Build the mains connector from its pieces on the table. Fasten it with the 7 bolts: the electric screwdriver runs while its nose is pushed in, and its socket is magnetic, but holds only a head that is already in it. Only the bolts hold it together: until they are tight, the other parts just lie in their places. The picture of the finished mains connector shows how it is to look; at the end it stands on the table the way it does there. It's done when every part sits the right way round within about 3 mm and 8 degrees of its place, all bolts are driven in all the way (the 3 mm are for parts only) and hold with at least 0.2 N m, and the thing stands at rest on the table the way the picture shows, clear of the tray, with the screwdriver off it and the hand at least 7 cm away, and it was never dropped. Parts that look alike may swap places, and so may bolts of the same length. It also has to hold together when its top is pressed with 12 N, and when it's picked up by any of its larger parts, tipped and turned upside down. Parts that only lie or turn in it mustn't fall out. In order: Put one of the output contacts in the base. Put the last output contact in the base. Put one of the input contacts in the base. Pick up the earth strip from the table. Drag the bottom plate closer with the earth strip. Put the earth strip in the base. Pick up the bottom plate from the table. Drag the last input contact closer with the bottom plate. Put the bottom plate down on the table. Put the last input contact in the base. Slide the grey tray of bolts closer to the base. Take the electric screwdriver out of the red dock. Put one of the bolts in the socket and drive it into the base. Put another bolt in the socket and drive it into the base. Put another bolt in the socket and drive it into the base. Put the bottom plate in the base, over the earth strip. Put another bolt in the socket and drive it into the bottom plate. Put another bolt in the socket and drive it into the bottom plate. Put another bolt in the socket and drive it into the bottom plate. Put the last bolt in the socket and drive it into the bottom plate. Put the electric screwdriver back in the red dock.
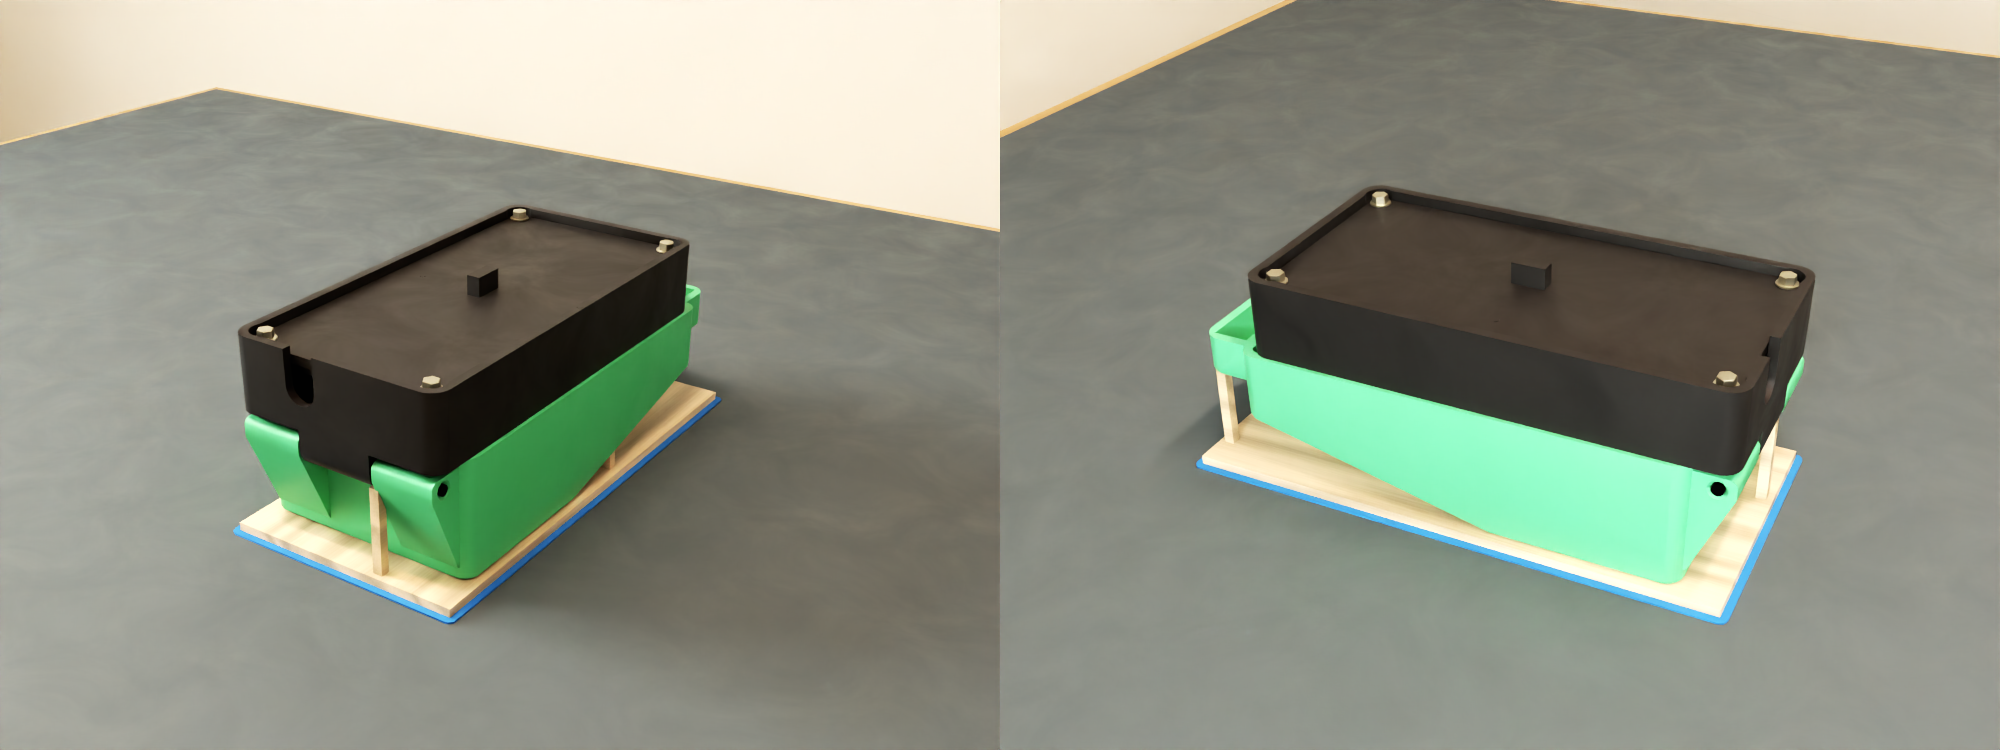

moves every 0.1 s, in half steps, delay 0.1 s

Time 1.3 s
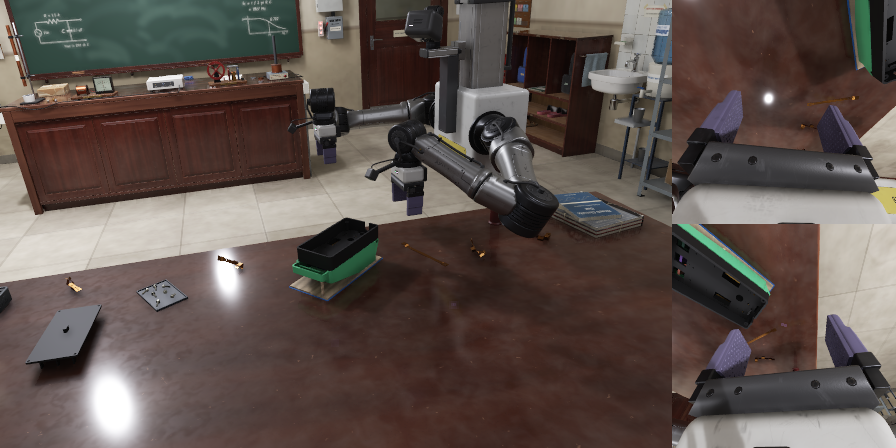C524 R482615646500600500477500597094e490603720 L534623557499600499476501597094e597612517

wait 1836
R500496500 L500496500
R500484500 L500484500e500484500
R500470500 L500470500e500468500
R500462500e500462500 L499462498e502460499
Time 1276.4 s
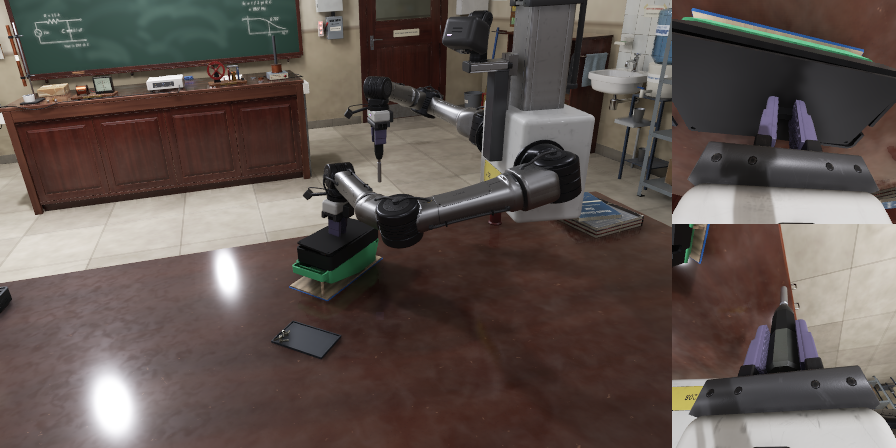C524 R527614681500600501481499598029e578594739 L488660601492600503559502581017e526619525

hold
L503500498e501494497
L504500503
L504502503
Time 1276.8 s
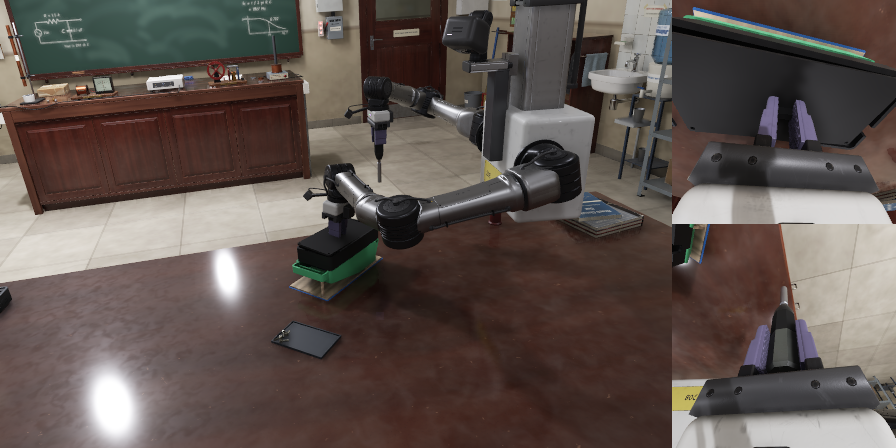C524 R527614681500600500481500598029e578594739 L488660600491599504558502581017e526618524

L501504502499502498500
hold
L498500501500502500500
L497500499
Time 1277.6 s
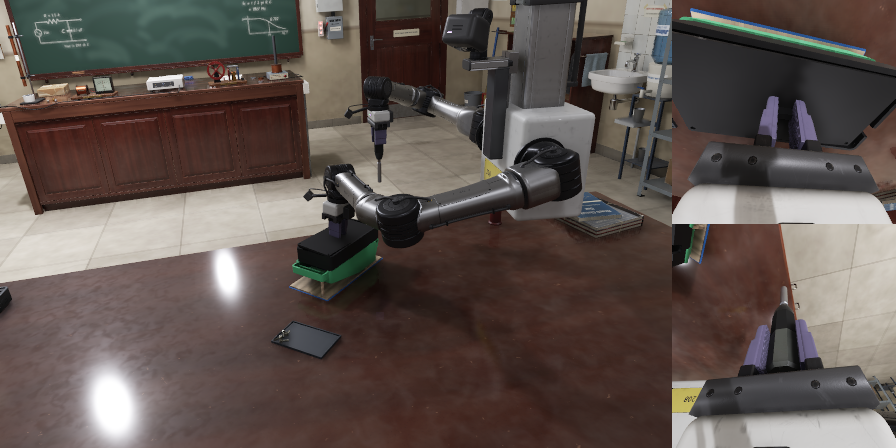C524 R527614681500600500481500598029e578593739 L488661601491600504559502581017e526618525

L501506502
L501506502
L500506500
L500506500
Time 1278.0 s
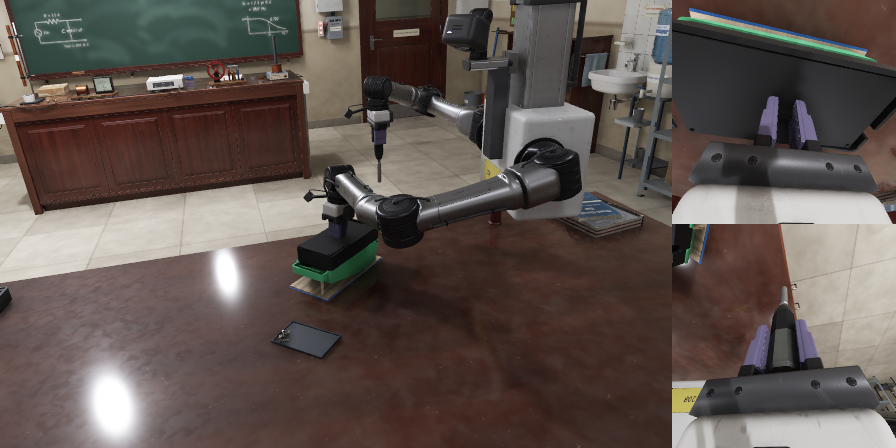C524 R527614681500600500481500598029e578593739 L488662601491600503559503580017e526619525

hold
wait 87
L503502501502498499500
L505496504
L506492506503500498500
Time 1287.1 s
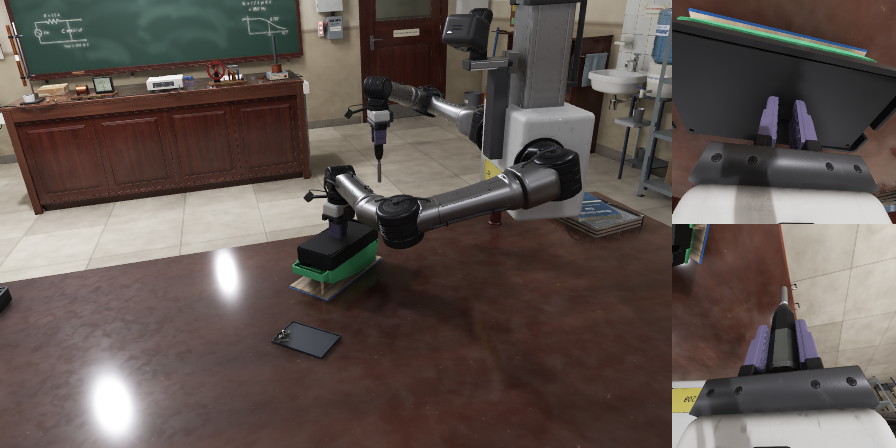C524 R527614681500600500481500598029e578593739 L488662601491600504559502581017e526619525

hold
hold
L498500501
L497502502
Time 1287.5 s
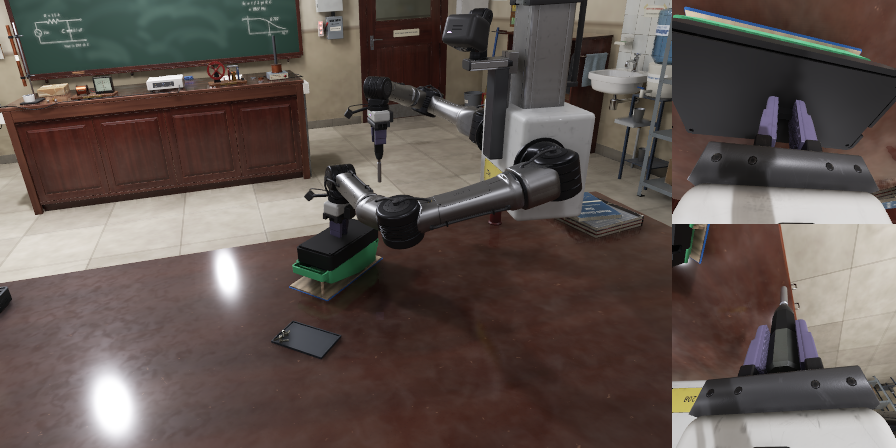C524 R527614681500600500481500598029e578593739 L489661602492600505559501581017e526619525

L497500499
L498500497500498500500
L502500495
L503500496
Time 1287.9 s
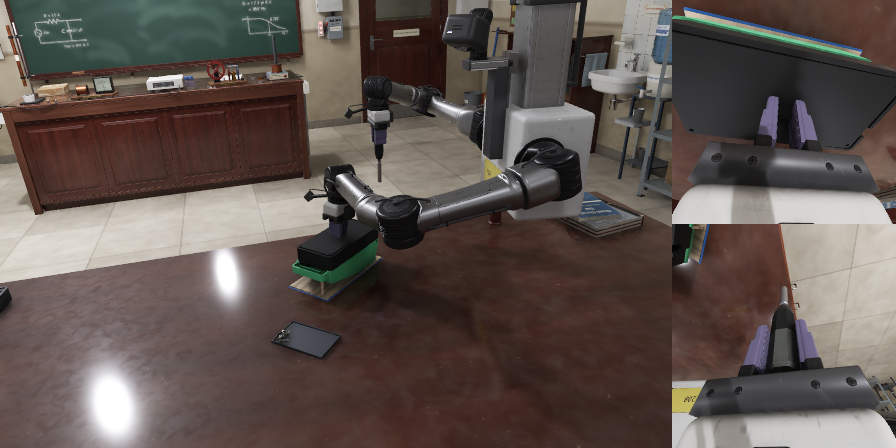C524 R527614681500600501481499598029e578593739 L489661602492600505559501581017e526619525

L503500498
L504502500
L503502501499500498500
L501502502499502498500
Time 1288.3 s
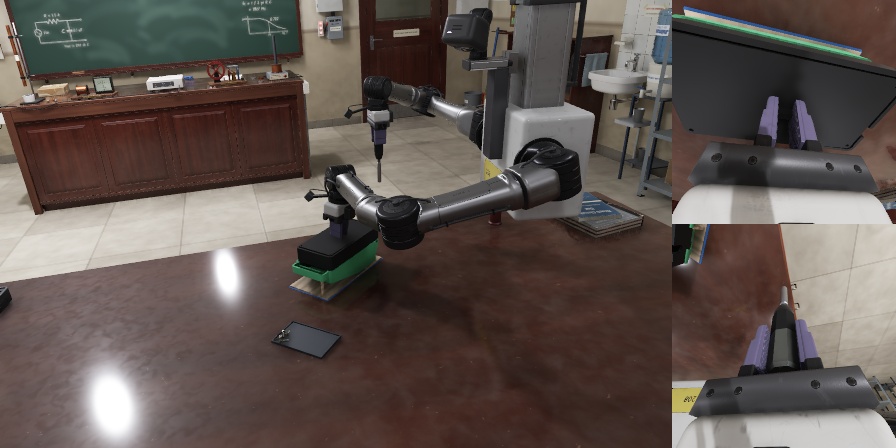C524 R527614681500600500481499598029e578593739 L489661602492600505559501581017e526619525

L498502501
L498502501500502500500
L499500498
L501500497
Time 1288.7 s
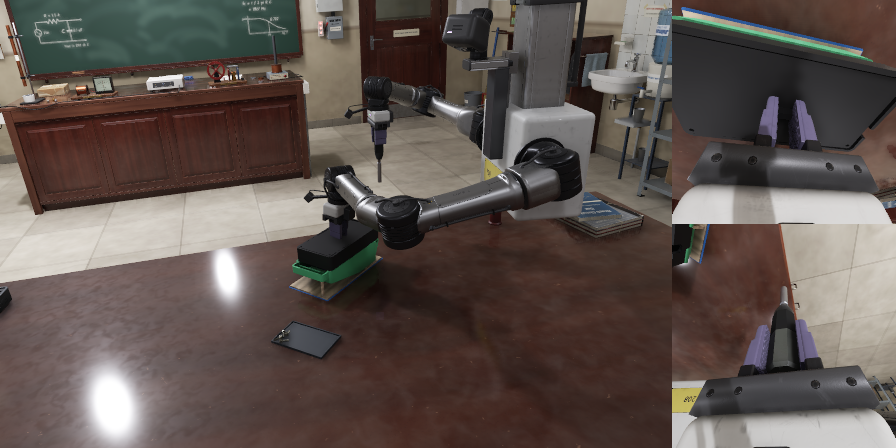C524 R527614681500600500481500598029e578593739 L489662602492600505559500580017e526620525

L501502497
L502504499500500500500
L502506499
L502506499
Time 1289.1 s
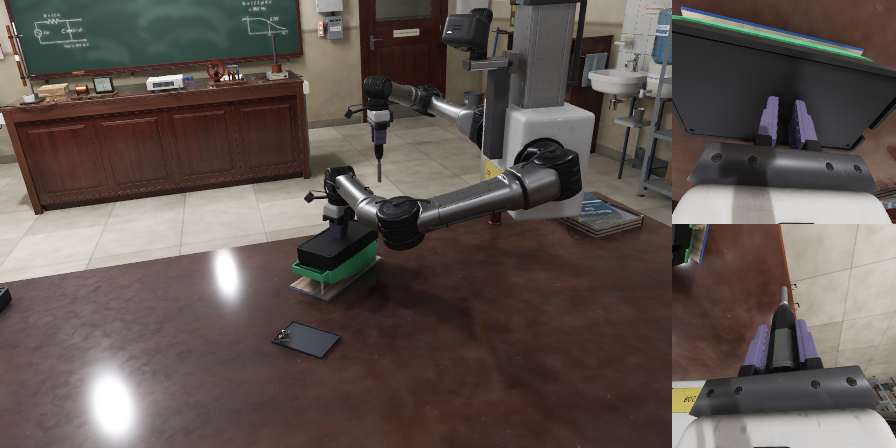C524 R527614681500600500481499598029e578593739 L489663602492600506559500581017e527620525

L502506499
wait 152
L502504499498500501515
L502504499498500501510
hold
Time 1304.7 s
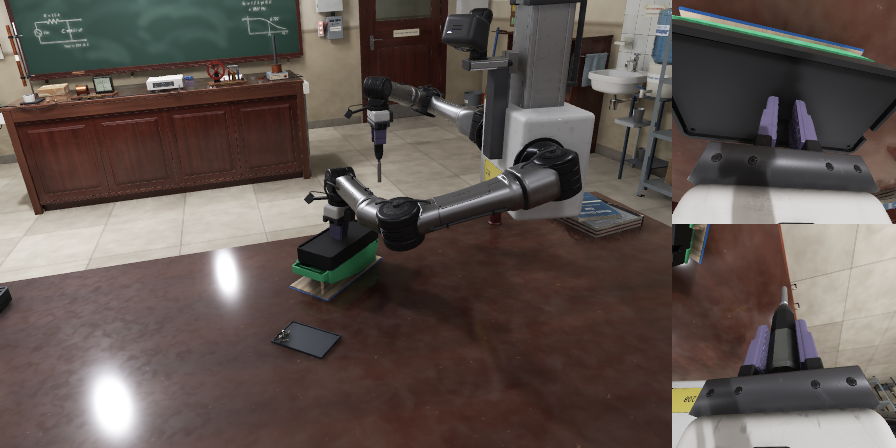C524 R527614681500600500481499598029e578593739 L489663602492600506559500581017e527620525

hold
hold
hold
L501500502
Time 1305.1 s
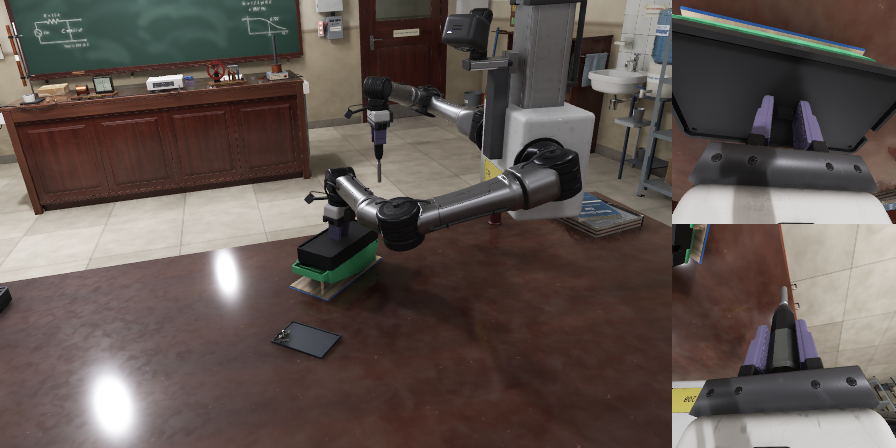C524 R527614681500600500481500598029e578593739 L489663601492600505559501581027e527620525

L503490501
L501474497
L498454492500502500500
L494450485500510500503
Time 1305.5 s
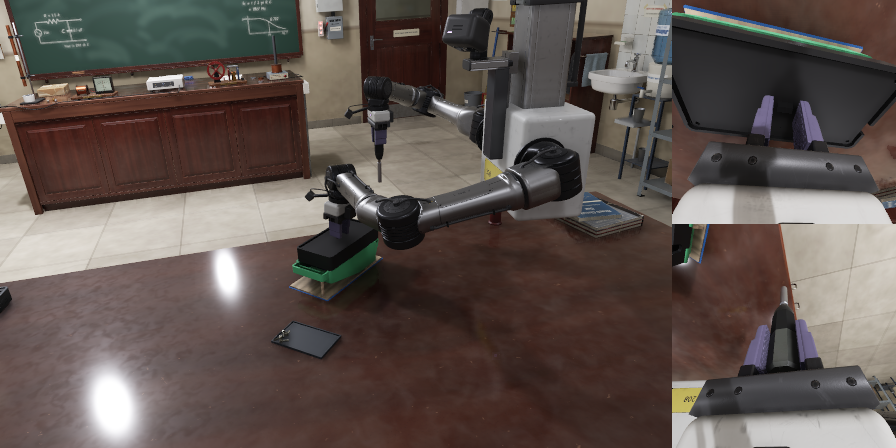C524 R527614681500600500481500598029e578593739 L489658601492600505560501580027e526618524

L490462474500520500500
L485478460500528500500
L483490452497534499500
L481498449497538499493
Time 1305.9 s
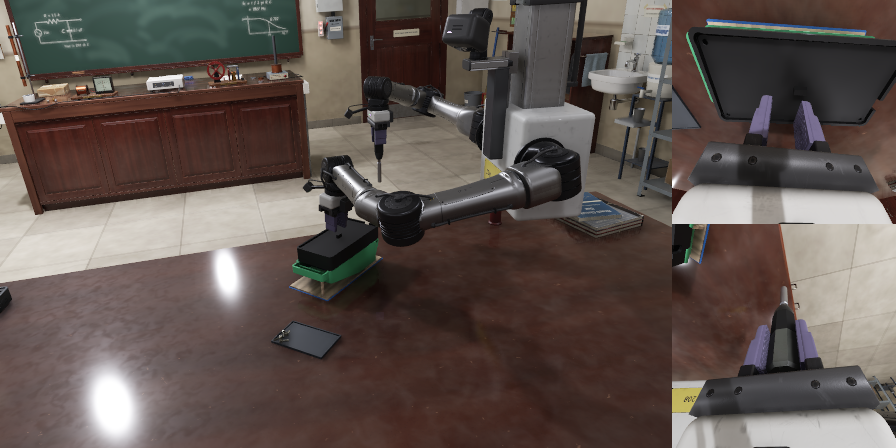C524 R527614681500600500481500598029e578593739 L487652595493600506571501570030e526615520

L481502449498538501500e505488460
L481502446498538501492
L481502446498538501500
L480500447498538501500
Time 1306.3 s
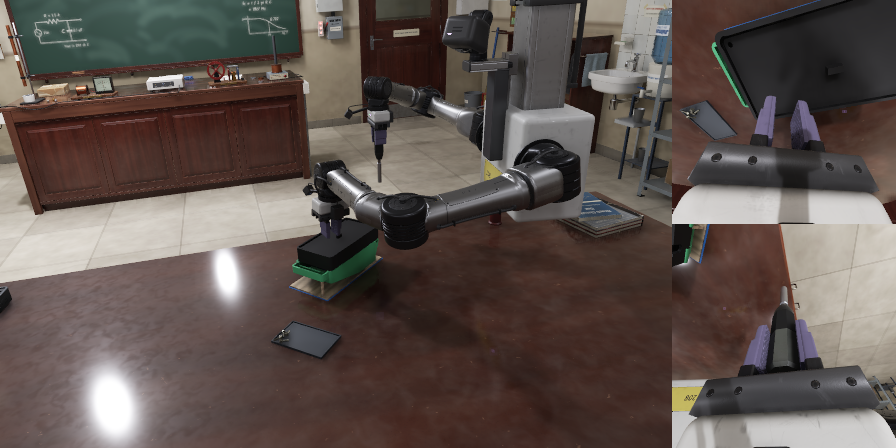C524 R527614681500600500481500598029e578594739 L483653583494600505588503547022e527613512

L479500450498538501500
L481500449497538499500
L481502449497538499500
L480502447498538501497
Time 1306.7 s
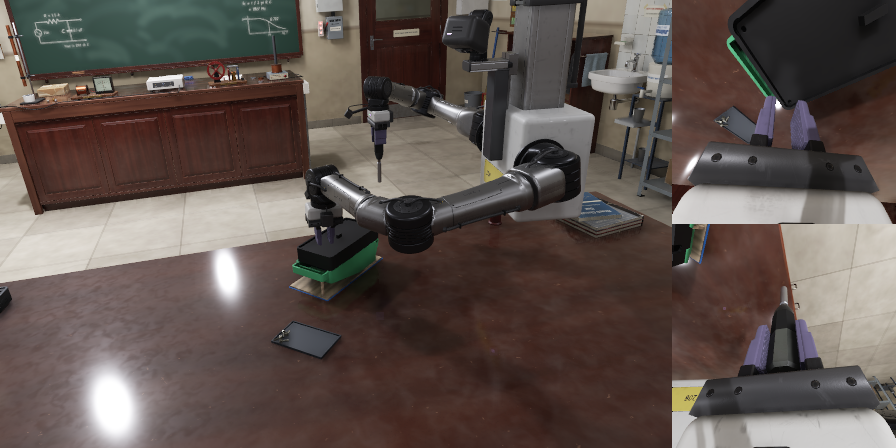C524 R527614681500600500481500598029e578594739 L479653572496600505598503520022e529612505

L480502447498538501500
L481502446498538501505
L481502449498538501500
L481502449498538501500
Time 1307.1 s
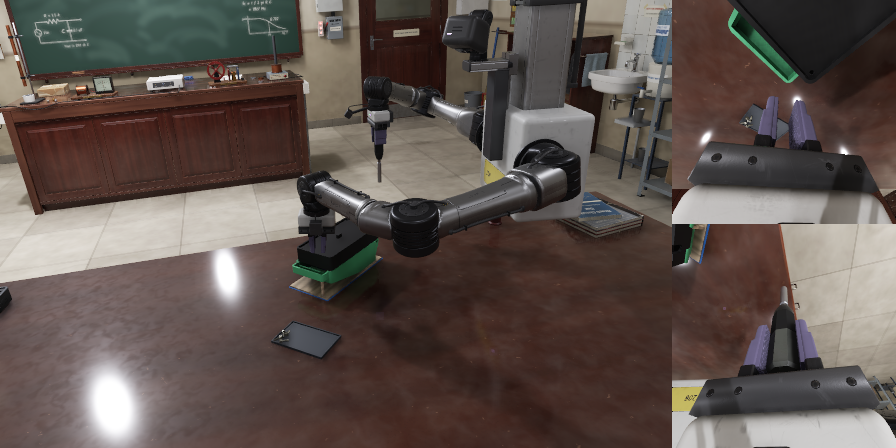C524 R527614681500600500481500598029e578594739 L474653560497600504599503488017e532611498

L481506449498538501500
L480512447498538501500
L480518447498538501500e507496484
L480524447498538501497
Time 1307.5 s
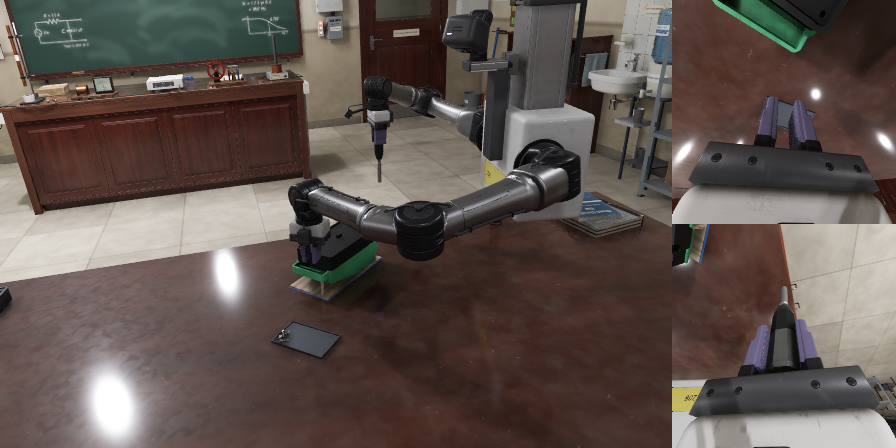C524 R527614681500600500481500598029e578593739 L470656548498600503592503461017e533611495

L480528447498540501500
L482530448497540499496
L481526446497538502506
L481526446497538502506
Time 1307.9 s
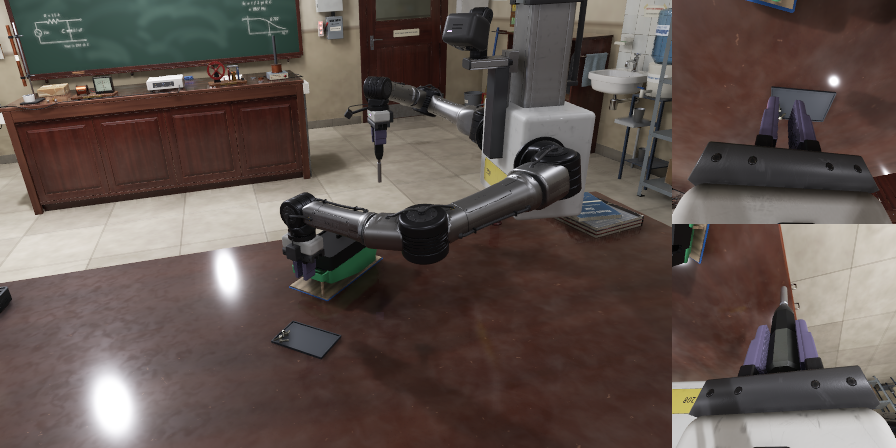C524 R527614681500600500481500598029e578593739 L466661539499600502579502439013e535612493

L481526446498538501500
L481526449498538501500
L479526450498538501500
L479526450498538501506
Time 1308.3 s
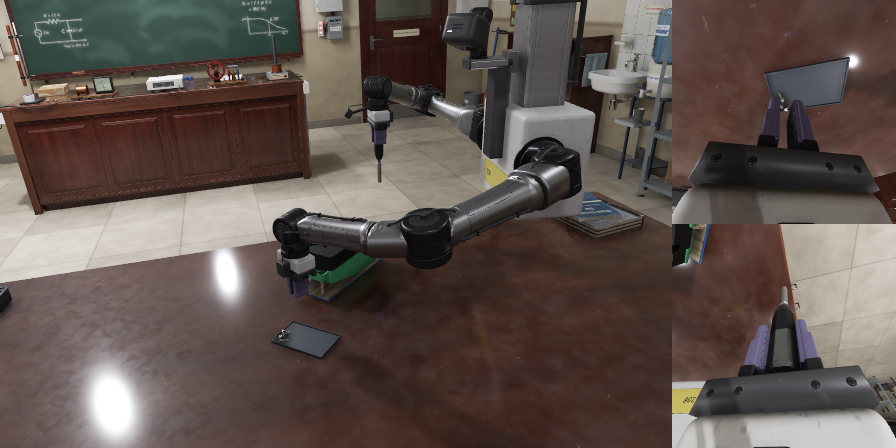C524 R527614681500600500481500598029e578593739 L462667526499600500556500417012e536614491

L482526451498538501500
L484532454498534501500
L487538464498526501500
L492540477498518501500
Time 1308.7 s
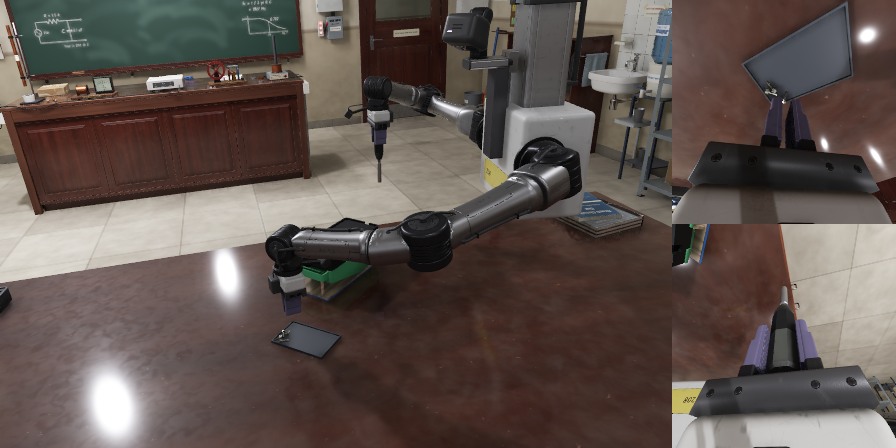C524 R527614681500600500481500598029e578593739 L459673517499600499536499407009e536616492

L496532489
L499522494
L499510498500500500500
hold
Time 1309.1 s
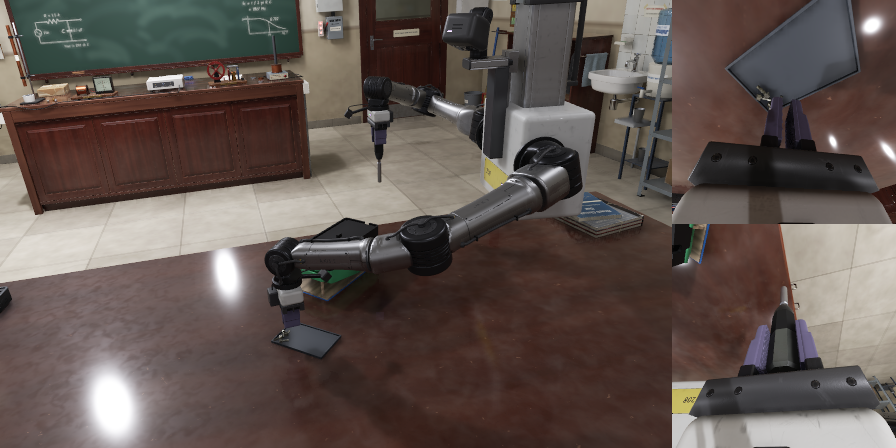C524 R527614681500600500481500598029e578593739 L458679514499600498531499405009e536619493

hold
hold
L500500500
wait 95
L498504501
L497512499503500496500
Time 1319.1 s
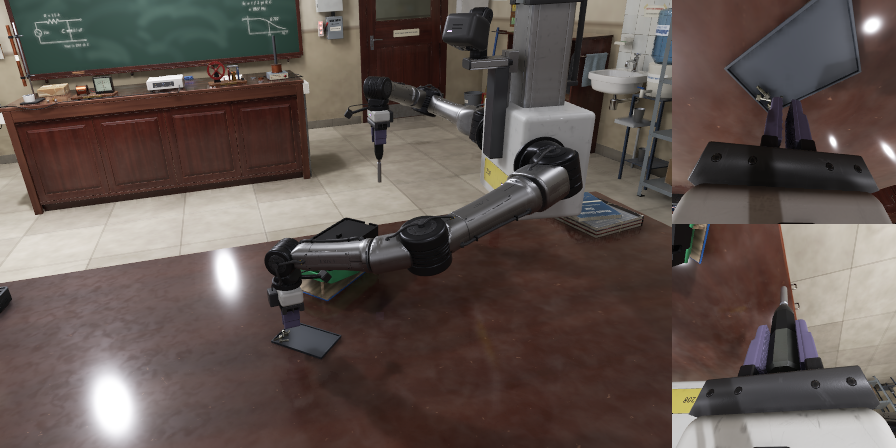C524 R527614681500600500481500598029e578593739 L458679514499600498531499405009e536619493

L497524502503500494500
L497532502502500492500
L497534502
L498526501
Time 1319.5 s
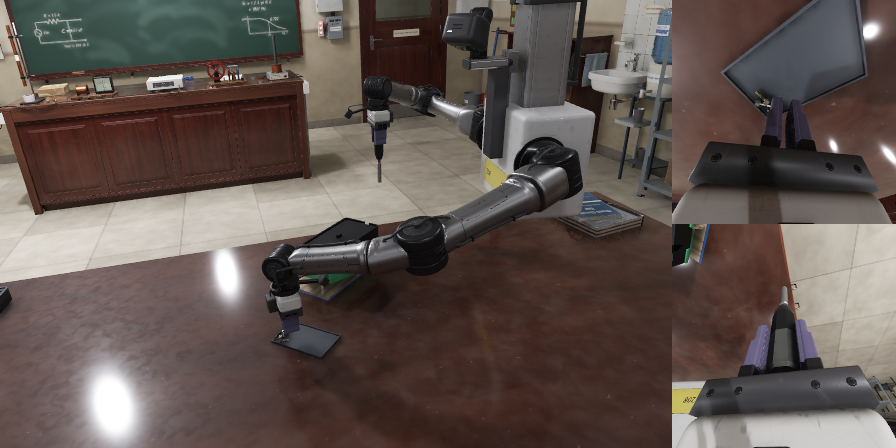C524 R527614681500600501481499598029e578593739 L457684514503600500531499405009e534622498

L500516500
hold
hold
hold
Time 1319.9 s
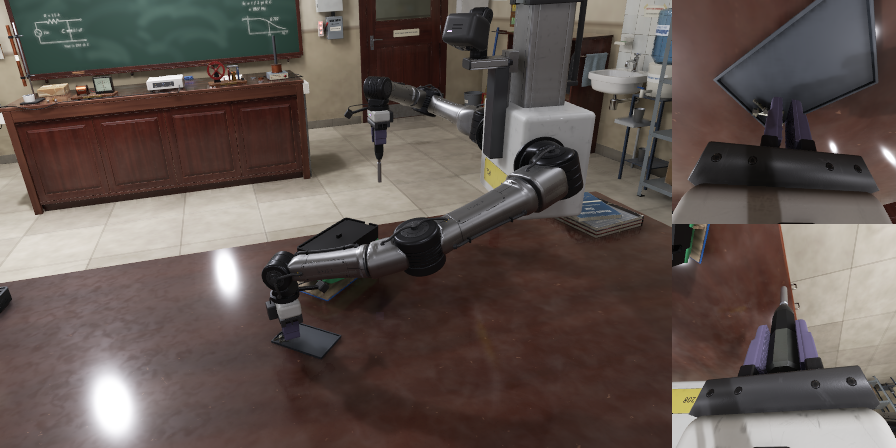C524 R527614681500600500481500598029e578593739 L457688514504600500531499405009e534623500

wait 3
L500500500
L500502500
L500506500
L500510500
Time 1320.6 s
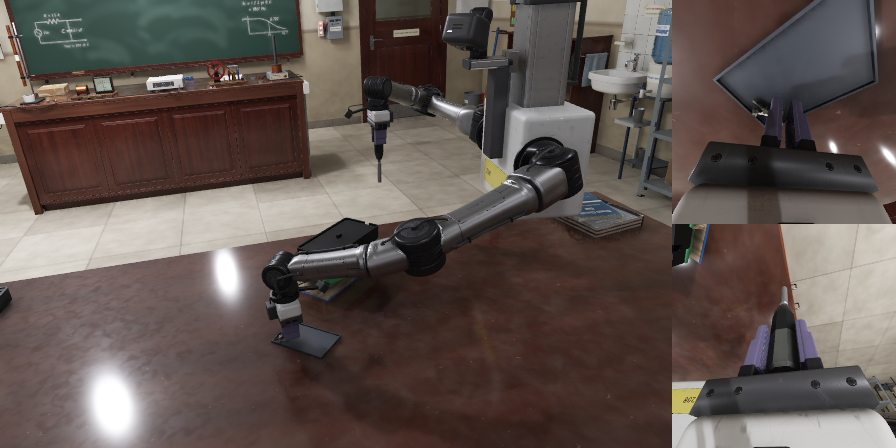C524 R527614681500600500481500598029e578593739 L457688514504600500531499405009e534623500

L500510500
L500510500
L500510500
L500508500
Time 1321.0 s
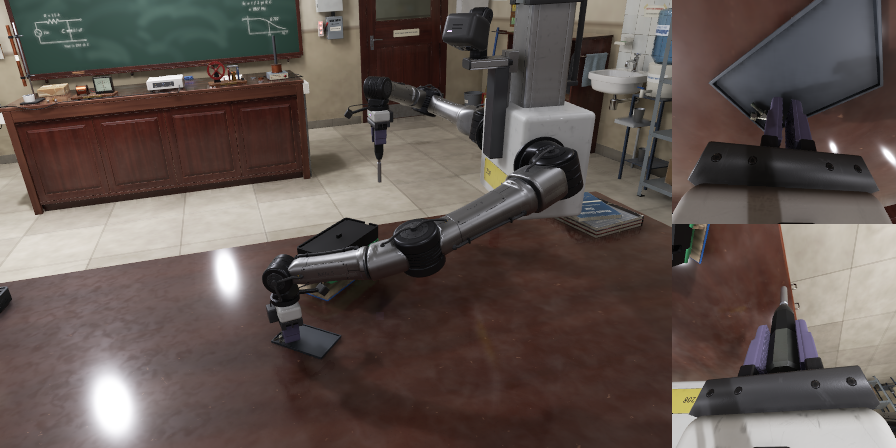C524 R527614681500600500481500598029e578593739 L457690514504600500531499405009e534625502

hold
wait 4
L500500500500500500497
hold
hold
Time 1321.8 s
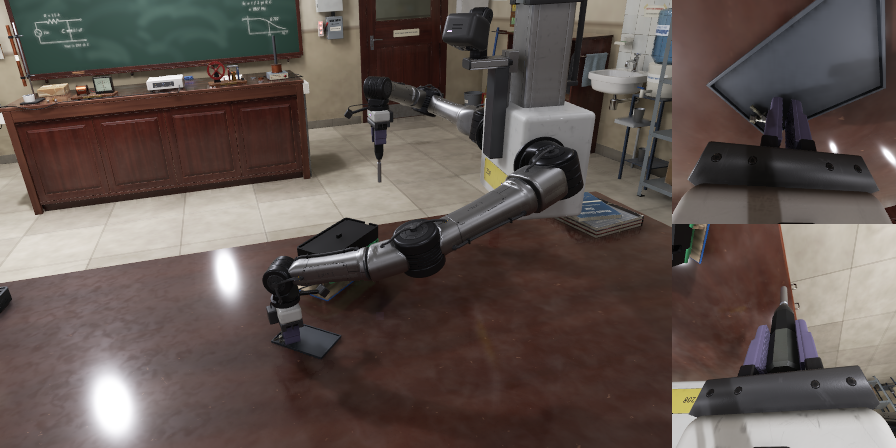C524 R527614681500600500481500598029e578593739 L457691514504600500531499405007e534625502

hold
hold
hold
L500500500500500500496
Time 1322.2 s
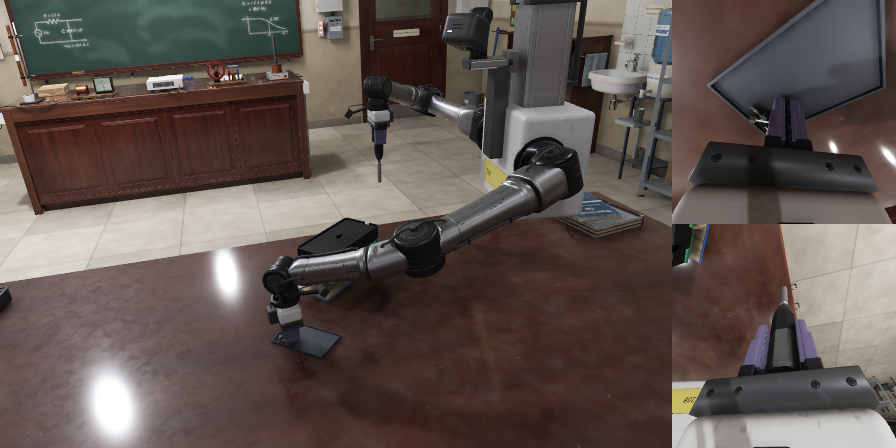C524 R527614681500600500481500598029e578593739 L457691514504600500530499405004e534625502

hold
hold
L500500500500500500509
hold
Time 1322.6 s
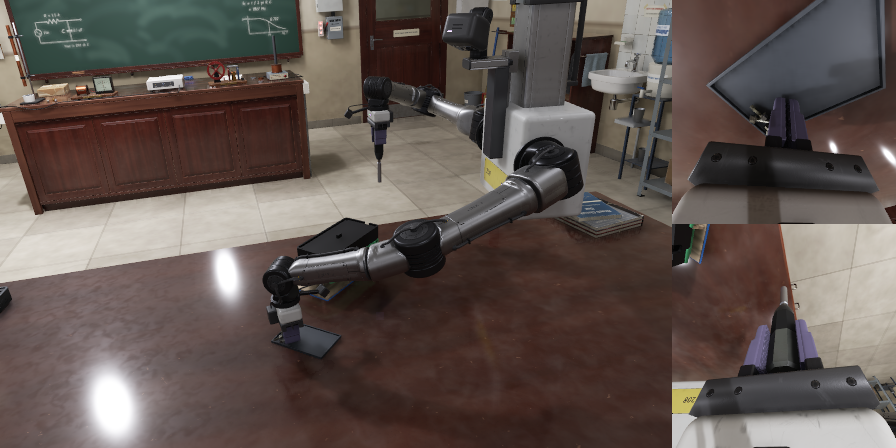C524 R527614681500600500481500598029e578593739 L457691514504600500530499405003e534625502

hold
hold
hold
L500500500500500500509
hold
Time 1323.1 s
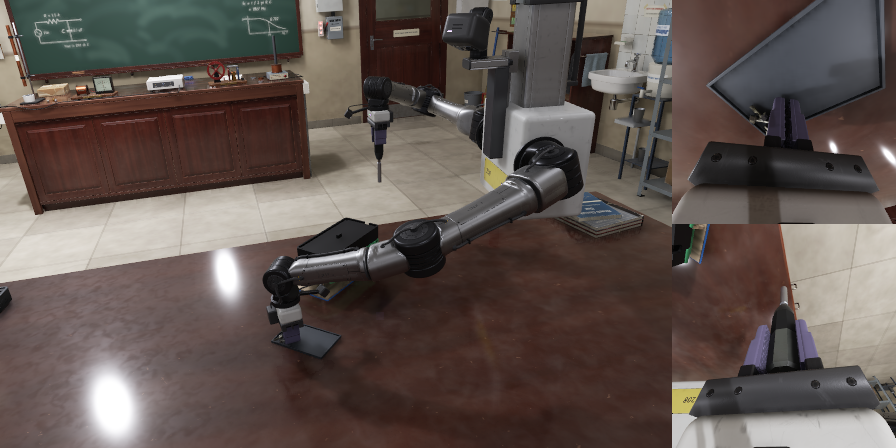C524 R527614681500600500481500598029e578593739 L457691514504600500530499405004e534625502

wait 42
R499498489 L498492501
R496498472 L498482501
R495496446 L500464500
R494494419 L503450501501500502500
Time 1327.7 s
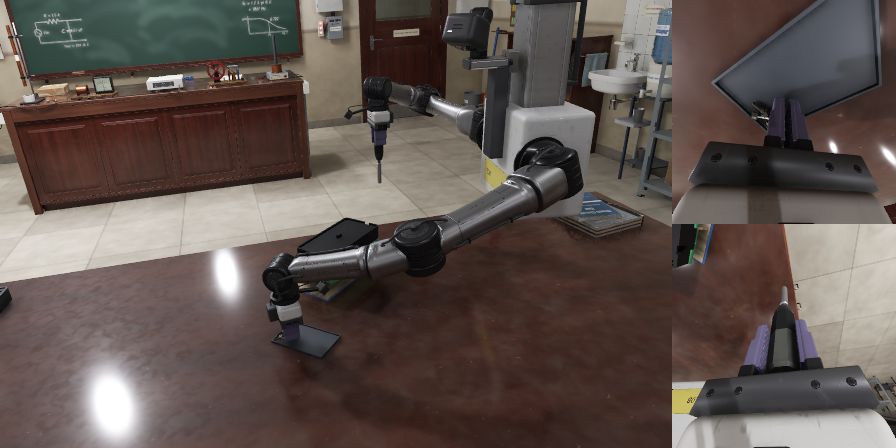C524 R526614677500600501481499598029e576592739 L457688515504600500531499405005e534624501

R491494402 L512452505500504509500
R490494396 L523464508501508518500
R491494393e412478437 L535480513502512524500e542490419
R492494392 L540490519504512528500
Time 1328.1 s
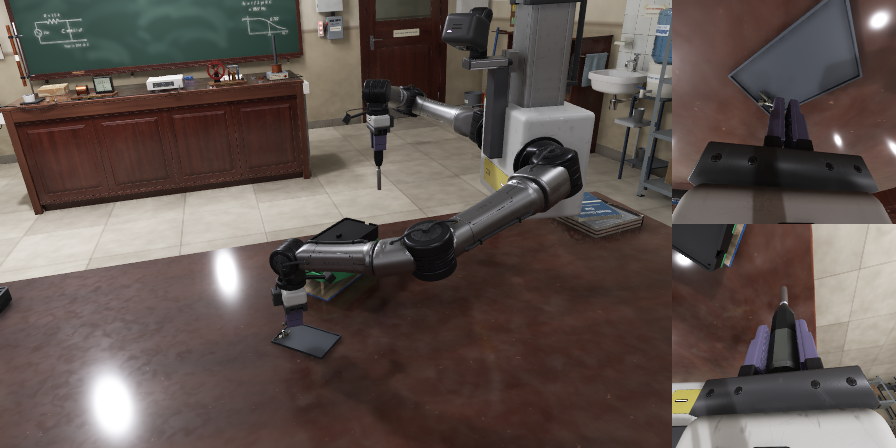C524 R524613653500600501481499598029e554589726 L462679516492600500525502403005e540620486

R490494391 L544494521505514529500
R489496390 L544494521505514529500
R490496391 L544492521503514530500
R488496392 L544492521503514530500
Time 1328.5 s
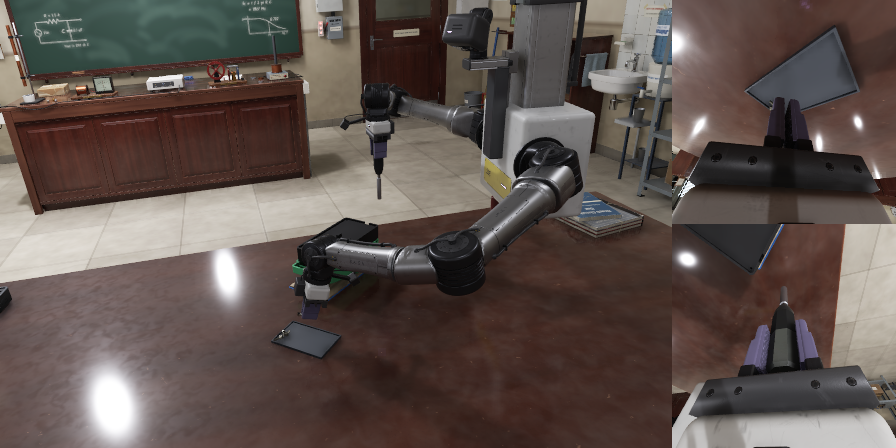C524 R522612630500600501481499598029e537585708 L471677521470595505514509401005e551621472

R489496394 L544492521504516532500
R491496393e450480402 L544492521504516532500
R490494391 L546492520503514530500
R490492391 L544492521503514530500
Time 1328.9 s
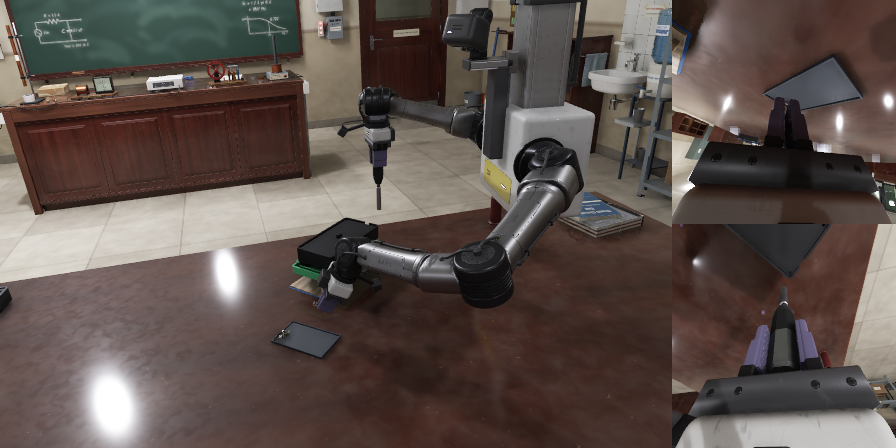C524 R521612610500600501481499598029e528582692 L479675525452587511502513401005e559622465

R490492391 L545492523503514530500
R490494391 L545492523503514530500
R488494392 L544492521504514532500
R489494390 L544490521504514532500
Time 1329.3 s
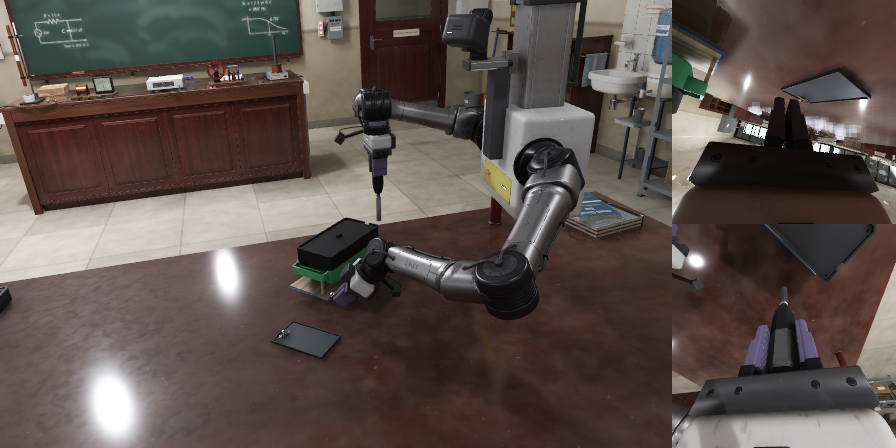C524 R518611587500600501481499598029e521579669 L489673530435574519488514402005e568624459

R490494391e494486396 L547490522501514531500
R491494393498500501500 L547490522501514531500
R489494394 L545490523504516532500
R489498394 L545490523504516532500
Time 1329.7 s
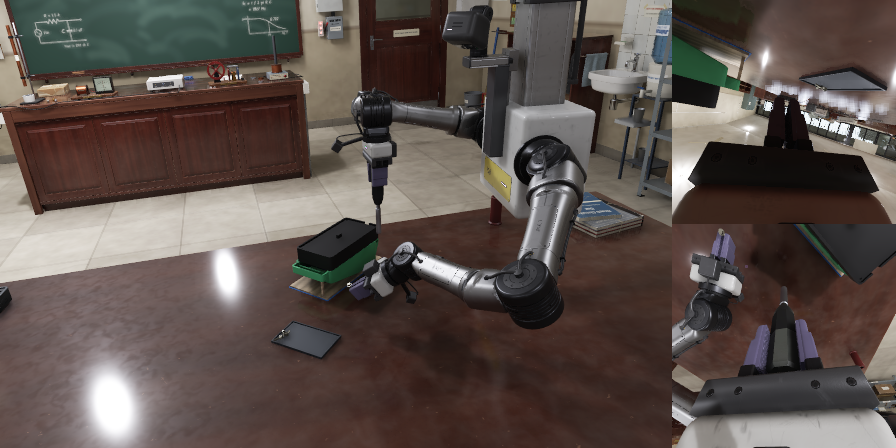C524 R516610561500600501481499598029e520577641 L500671535421554529473512404005e580629455

R490504405 L548488521503514530500
R493514422 L548488521503514530500
R494530448 L545490523503514530500
R495544475e504520479 L542490522503512530500
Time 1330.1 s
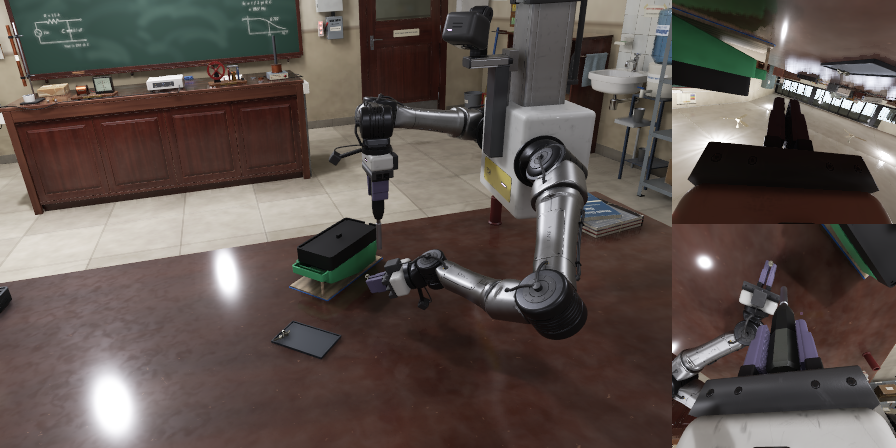C524 R515613543500600500481500598029e523579624 L511668540415535539461506408005e589634453

R496542493 L535492517502510524500
R498530501 L525494511501508518500
R498514501 L512494505
R497506499
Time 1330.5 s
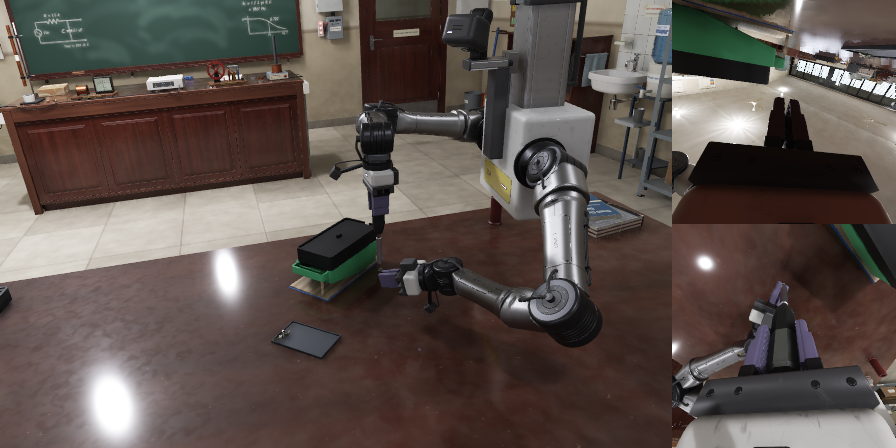C524 R515620543500600500481500598029e523582623 L516667543413524544455501411005e594637452

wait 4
R498498501
hold
hold
hold
